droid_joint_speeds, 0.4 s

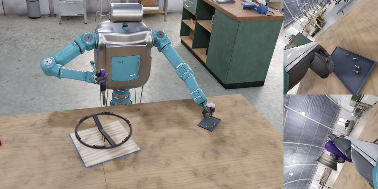R joints 60 62 -70 130 127 48 36, 536 -158 353, 45 79 42, 87 -50 1, 0, tips 66 95 78, 21 30 77, 5 28 64. L joints 64 27 -39 52 9 -111 113, 571 452 27, -3 5 -100, 37 -93 -6, 0, tips 18 -40 105, 19 -53 107, 7 -45 63. Torso joints 238. Base. Camera 1921 -369 1093, -82 23 -52, 24 97 5

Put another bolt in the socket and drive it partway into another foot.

[0.00, 0.00, 0.00, 0.00, 0.00, 0.00, 0.00, 1.00, 0.000, 0.000, 0.000, 0.000, 0.000, 0.000, 0.000, 0.000, 0.000, -0.04, 0.05, -0.12, 0.34, 0.04, 0.06, -0.45, 1.00, 0.000, -0.003, 0.000, 0.000, 0.000, 0.000, 0.000, 0.000, 0.000, 0.000, 0.000, 0.000, 0.000]
